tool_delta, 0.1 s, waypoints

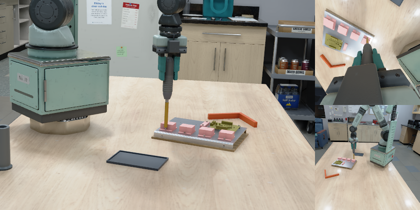R 46 301 1581, 0 100 2, -96 1 -29, 31. Camera 502, 1 24 97, 100 -4 0

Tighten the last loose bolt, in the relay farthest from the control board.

R500501502500501500469
